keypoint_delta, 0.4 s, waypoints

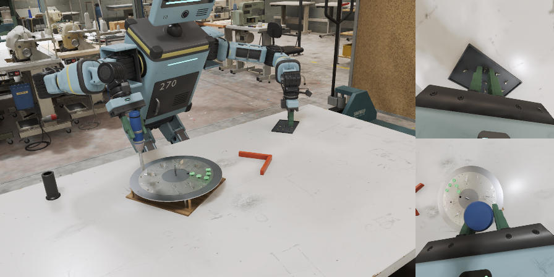R -249 433 1092, 34 87 -37, -74 0 -67, 34. L 349 630 1609, 1 100 0, -2 0 -100, 13. Base. Camera 645, -2 39 92, 100 6 0

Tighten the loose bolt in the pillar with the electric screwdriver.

R491515499474500476524500522 L500500500 B500500500
